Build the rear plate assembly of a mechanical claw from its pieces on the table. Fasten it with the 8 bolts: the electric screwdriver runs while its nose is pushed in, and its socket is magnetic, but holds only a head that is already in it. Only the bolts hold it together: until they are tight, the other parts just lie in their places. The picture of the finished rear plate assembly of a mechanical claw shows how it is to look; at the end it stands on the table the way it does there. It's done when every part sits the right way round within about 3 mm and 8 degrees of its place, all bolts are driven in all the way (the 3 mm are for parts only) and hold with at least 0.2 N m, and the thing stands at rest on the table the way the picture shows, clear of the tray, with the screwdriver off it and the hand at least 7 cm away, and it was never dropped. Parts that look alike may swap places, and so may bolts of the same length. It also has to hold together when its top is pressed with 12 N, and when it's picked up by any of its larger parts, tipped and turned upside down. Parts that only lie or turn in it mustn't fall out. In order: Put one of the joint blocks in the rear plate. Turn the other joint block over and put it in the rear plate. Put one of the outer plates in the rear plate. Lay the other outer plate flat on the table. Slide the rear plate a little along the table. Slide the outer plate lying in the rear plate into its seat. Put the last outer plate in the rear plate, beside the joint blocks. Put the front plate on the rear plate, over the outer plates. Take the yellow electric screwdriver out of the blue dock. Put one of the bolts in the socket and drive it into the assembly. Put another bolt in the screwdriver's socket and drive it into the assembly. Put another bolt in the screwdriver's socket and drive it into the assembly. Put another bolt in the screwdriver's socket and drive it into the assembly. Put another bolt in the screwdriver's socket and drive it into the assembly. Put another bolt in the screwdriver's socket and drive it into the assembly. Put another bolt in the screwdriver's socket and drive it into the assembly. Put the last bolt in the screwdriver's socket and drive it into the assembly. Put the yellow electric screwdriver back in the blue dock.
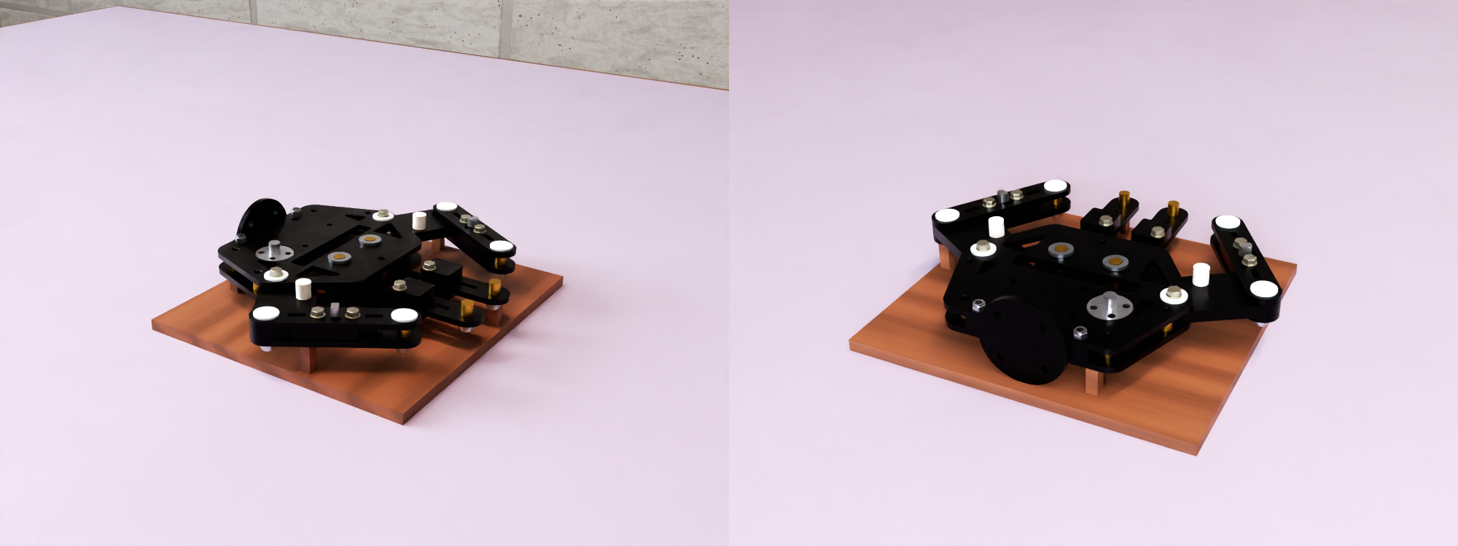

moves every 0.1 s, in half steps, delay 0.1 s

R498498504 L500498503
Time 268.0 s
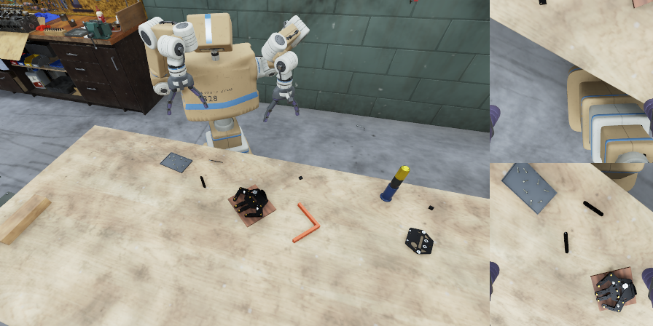C547 R437633452499600501597500525126t500426646i500574647e409578500 L533656465499600500403499475126t500575646i500426647e547589517

hold
hold
R498500501
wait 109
Re489494486 L497500502
R500500503e478486477
Re468482471 Le512488493
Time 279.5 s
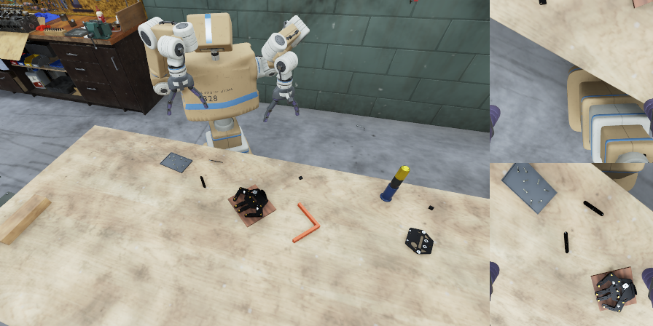C547 R437633452499600501597500525126t500426646i500574647e406576498 L533657465499600500403499475126t500575646i500426647e548588517

R497502502e467480470 Le514488492
Re465478466 Le517486490
Re466476465 Le517482490
Re468476464 Le517480490
Re472476466 Le516480488
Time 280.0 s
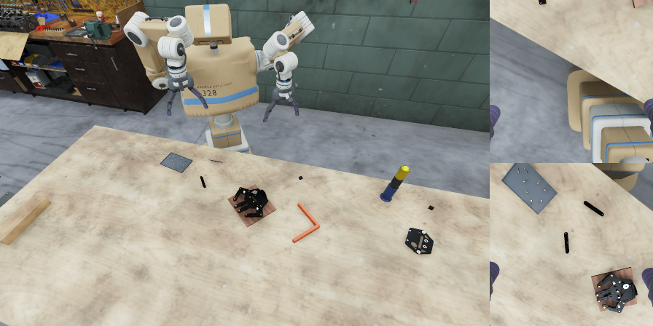C547 R437634452499600502597500525126t500426646i500574647e398571492 L532656465499600500403499475126t500575646i500426647e552584516

Re474476469 L500498503e514480489
R500496503e480476473 Le513480488
Re484480475 Le512484489
Re488482477 Le507484490
Re491484482 L500496503
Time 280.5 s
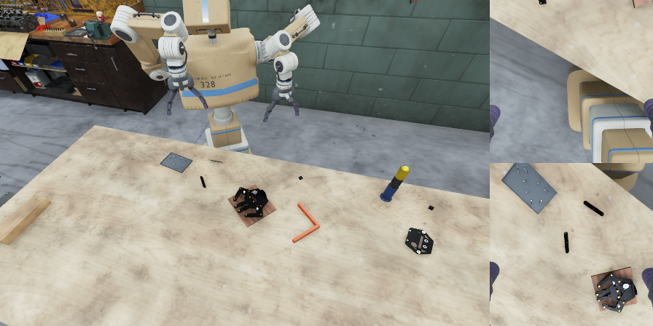C547 R437633452499600501597500525126t500426646i500574647e392565485 L533657465499600500403499475126t500575646i500426647e556579514

hold
R498496504e496490488 Le502492493
hold
L498494501
hold
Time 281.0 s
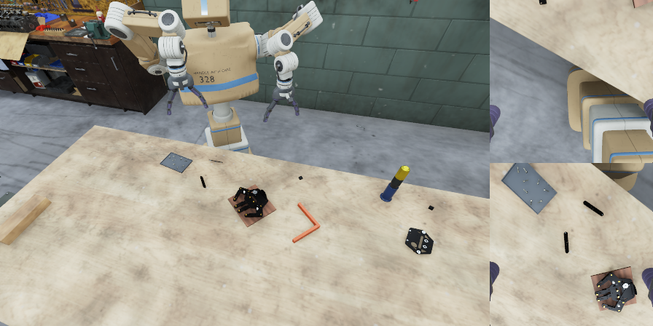C547 R437633452499600501597500525126t500426646i500574647e389561482 L533656465499600500403499475126t500575646i500426647e558576512

hold
hold
hold
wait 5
B500500494
B501501482
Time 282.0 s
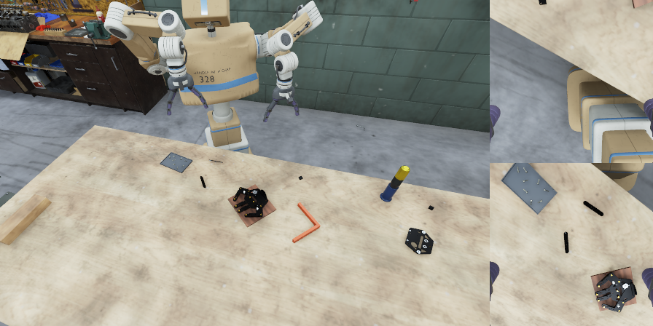C547 R437633452499600501597500525126t500426646i500574647e389562482 L532656465499600500403499475126t500575646i500426647e557576512

B501502467
B501503454
B502503444
B502503434
B502504427
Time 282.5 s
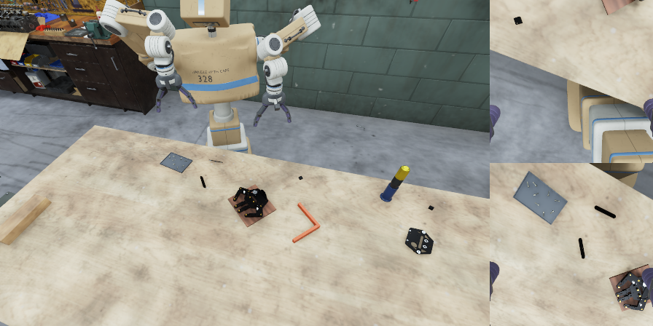C547 R423633456500600501600500509126t500426646i500574647e382562491 L520656454499600500400499491126t500575646i500426647e553576499

L498498504 B503504425
B503504423
B502504426
B502504432
B502503441
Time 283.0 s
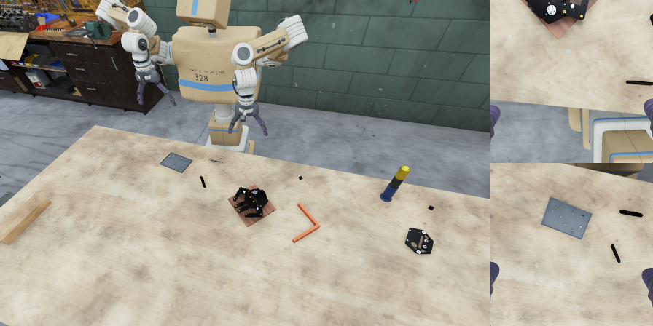C547 R401633467500600502598500482126t500426646i500574647e370562512 L493656440499600501402499517126t500575646i500426647e537576474

B502503449
B501502462
B501501476
B500501490
hold
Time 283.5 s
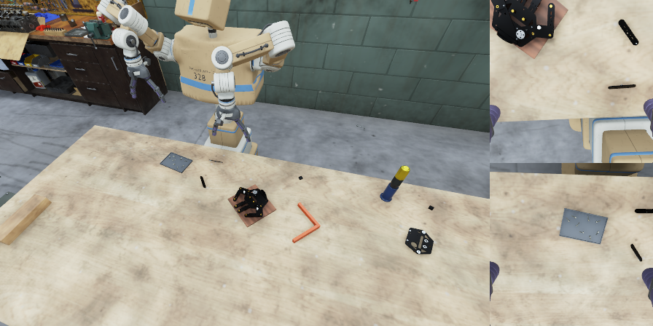C547 R390633476500600501595500469126t500426646i500574647e367562526 L478656435499600501405499531126t500575646i500426647e525576461

hold
hold
hold
hold
hold
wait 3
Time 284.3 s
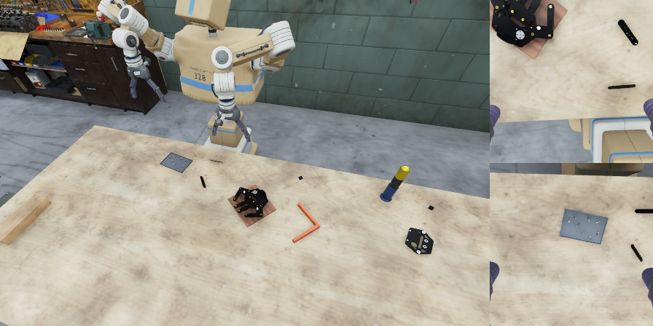C547 R391633475500600502595500469126t500426646i500574647e367562526 L479656435499600501405499531126t500575646i500426647e525576461

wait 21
L505500504t500499501i500502501
L522510503500498500500t500490503i500515504
L542522503500496500500t500482505i500528506
L561534502500496500500t500473505i500541505
L577542502500494500500t500480502i500531501
L587546502500494500500t500482499i500526497
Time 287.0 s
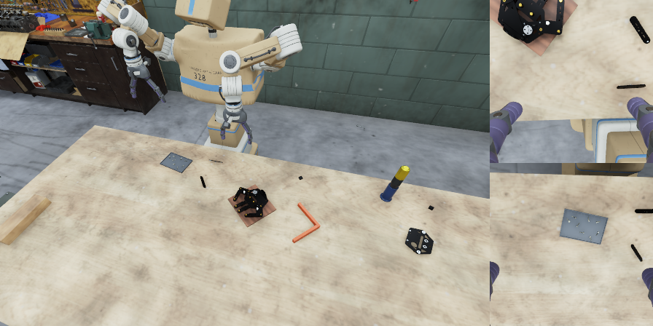C547 R391633476500600501595500469126t500426646i500574647e367562526 L488662435499600501404499529076t500551652i500459653e537580460

L591548504500492500500t500492497i500510496
L588548504500492500500t500485494i500518490
L588548504499494498500t500486493i500510492
L585548504499494498500t500509497i500477499
L584548502499494498500t500510494i500476497e556532515
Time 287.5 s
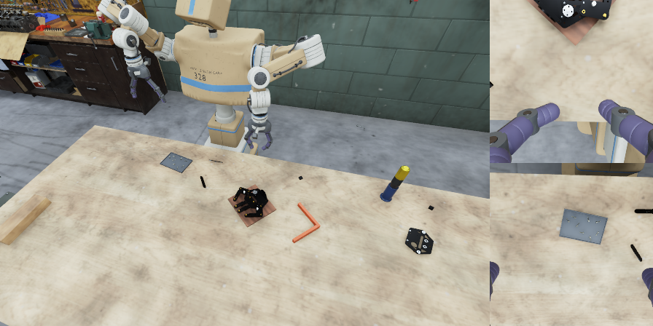C547 R391633475500600502595500469126t500426646i500574647e367562526 L512676435499600501403499523028t500529645i500484643e557589462

L586548501500492500500t500507500i500485501
L587548502500492500500t500491499i500509497
L588550504499492498500t500481496i500525492e558552521
L584548505499494498500t500483494i500524491
L582548503499494498500t500486494i500520491
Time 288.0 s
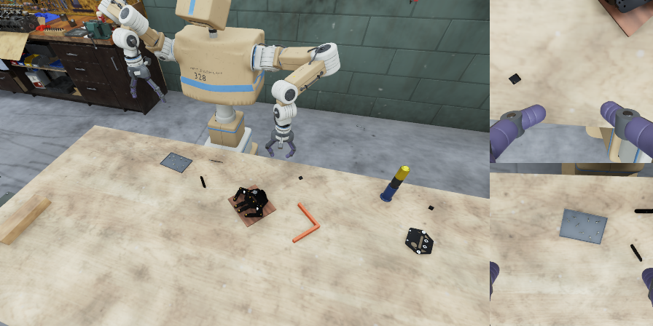C547 R391633475500600502595500469126t500426646i500574647e366561526 L535690435499600501401498516030t500526641i500480640e573601468

L581548502499494498500t500492494i500515483e540548527
L578544501499494498500t500494490i500505488
L571540502499494498500t500495488i500499493e529542526
L557530502499494498500t500493488i500501497
L537516502t500503502i500489507
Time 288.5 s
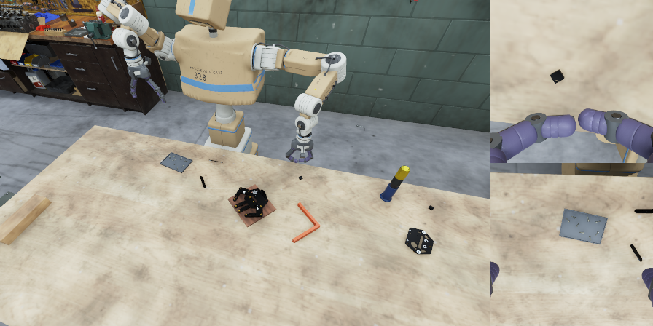C547 R391633475500600501595500469126t500426646i500574647e367562526 L556703435499600501401499511002t500513626i500494624e582612476

L517504502t500508505i500487507
Li500487506
hold
L498496501
hold
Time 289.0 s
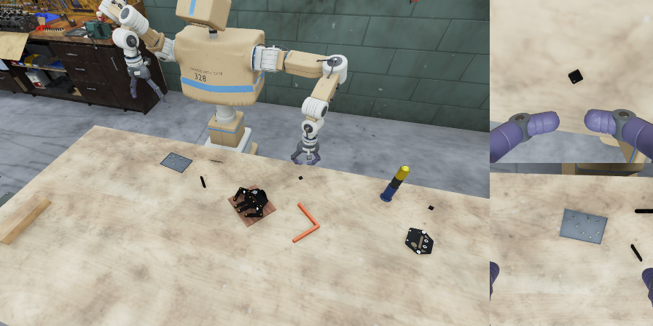C547 R391633475500600502595500469126t500426646i500574647e367562526 L559704435499600501400499510021t500519630i500482630e583612477

hold
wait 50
L500498503500498500500
L498502501500484500500
L496506501500468500500
L496512501500448500500
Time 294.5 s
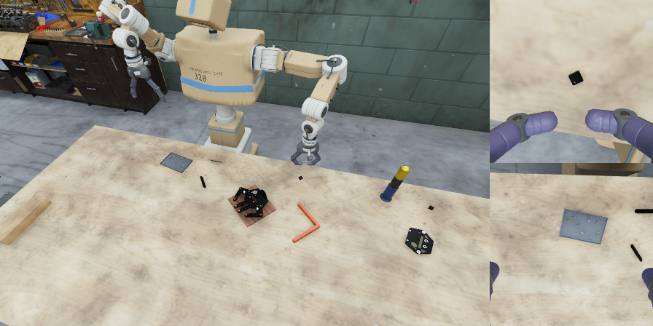C547 R391633475500600502595500469126t500426646i500574647e367562526 L559705435499600501400499498022t500519630i500481630e583613476

L497516500499432498500
L497518500499422498500
L497520500498418501500
L497520502498418501500
L497520502499418498500
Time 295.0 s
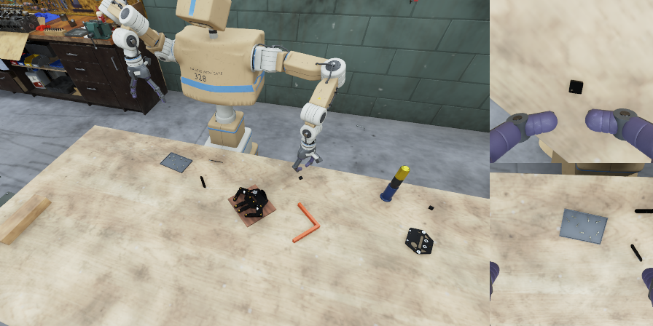C547 R391633475500600502595500469126t500426646i500574647e367562526 L558711434499600500419499441022t500519630i500481630e582615475

L497520500499418498500
L496520498500420500500
L496520498498420501500
L497520500498418501500
L498520501500422500500
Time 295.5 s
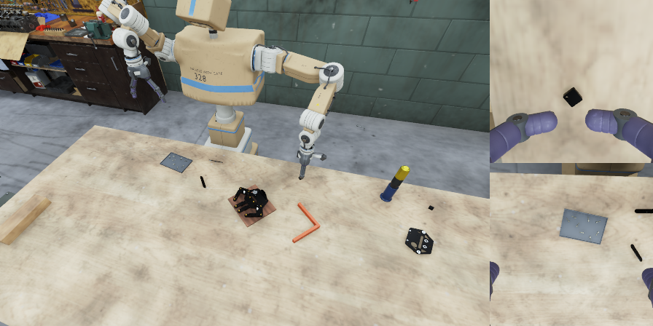C547 R391633475500600502595500469126t500426646i500574647e367562526 L557717433500600499487499401022t500519630i500481630e580619473

L497520500500426500500
L497514500499440498500
L497508502499456498500
L497502502500476500500
hold
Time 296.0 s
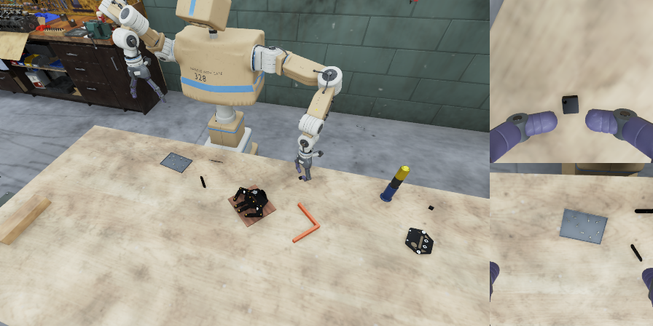C547 R391633475500600502595500469126t500426646i500574647e367562526 L556722432500600500535499406022t500519630i500481630e579622471

hold
hold
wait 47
L500500503
L500514503
L500526503
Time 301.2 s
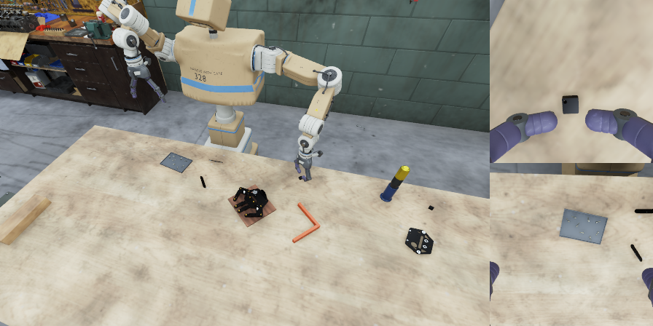C547 R391633475500600502595500469126t500426646i500574647e367562526 L556722432500600500535499406022t500519630i500481630e579622471

L500526503498502501500
L500518503
L500508503
hold
Li500501501
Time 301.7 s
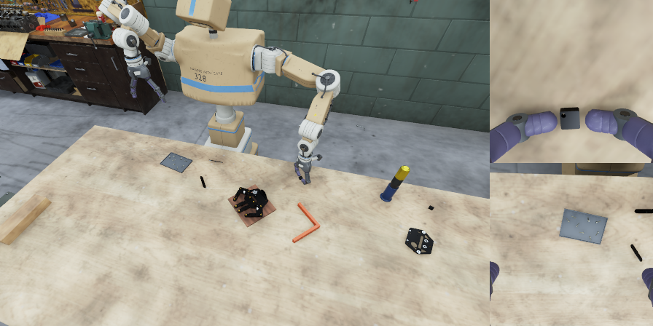C547 R391633475500600502595500469126t500426646i500574647e367562526 L556727432500600499534499406022t500520630i500481630e578624470

Lt500500501
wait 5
L498498504t500498499i500504499
L498496504t500496498i500507497
Lt500495498i500507497
Lt500496499i500505498
Li500504499
Li500502500
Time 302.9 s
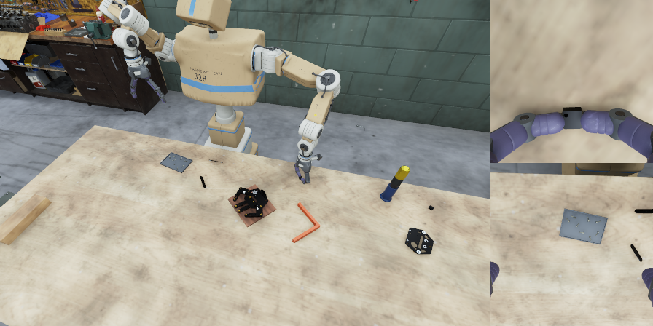C547 R391633475500600502595500469126t500426646i500574647e367562526 L556727432500600499534499406011t500515629i500487628e578624470

Lt500498500
Lt500497500i500502500
Li500503500
Lt500497499
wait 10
L500496503
L500492503
L500486503i500504499
L497480502t500497499i500505498
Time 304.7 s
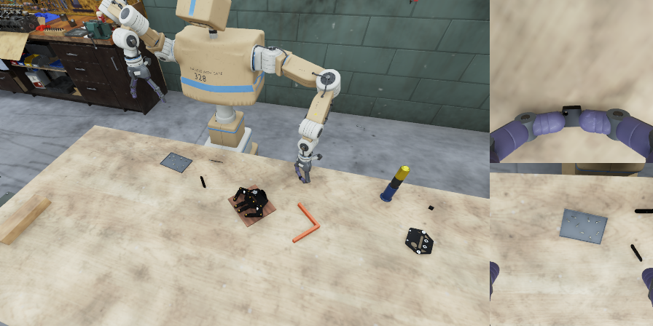C547 R391633475500600502595500469126t500426646i500574647e367562526 L556727432500600499534499406010t500514629i500487630e578624471

L498478504t500496498i500506497
L498480504i500507497
L498484504t500495498
L498486501
Li500507496
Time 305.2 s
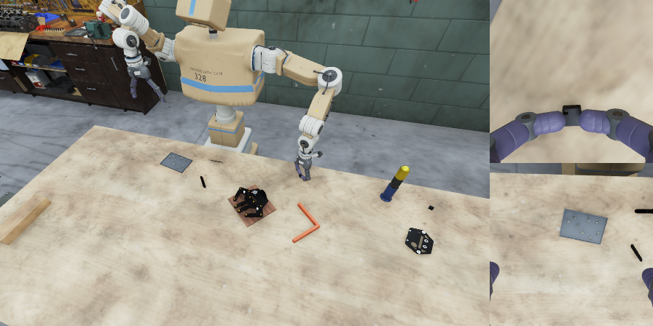C547 R391633475500600502595500469126t500426646i500574647e367562526 L556722432500600499534499406010t500514630i500487630e579622472

hold
hold
hold
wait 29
L498496501
L493480500e494488492
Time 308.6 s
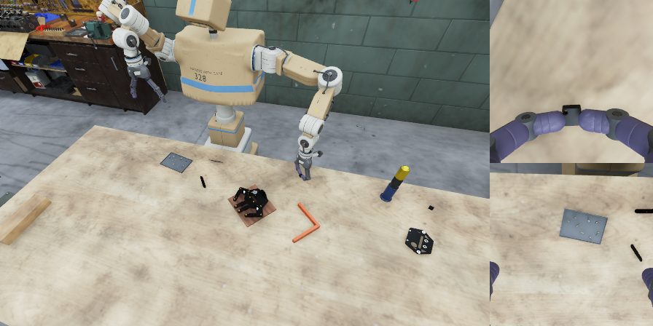C547 R391633475500600502595500469126t500426646i500574647e367562526 L556722432500600499534499406010t500514630i500487630e579622472

L485458496
L474436489499498498500
L464426485
L446434475500496500500
L432450466503494500500
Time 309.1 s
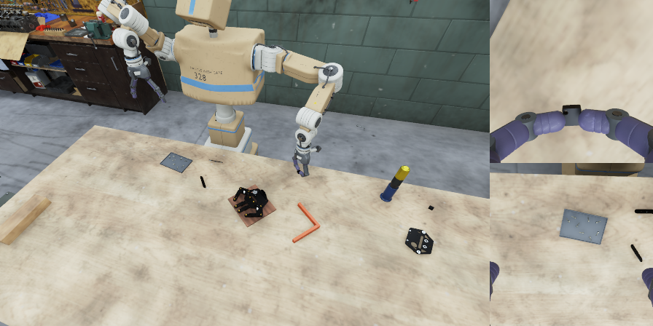C547 R391633475500600502595500469126t500426646i500574647e367562526 L550709429500600498535498406010t500514630i500487630e577616469

L423470460502492499500
L419484458500490500500
L418494461500490500500
L418496464500490500500
L416498465500490500500e414490459
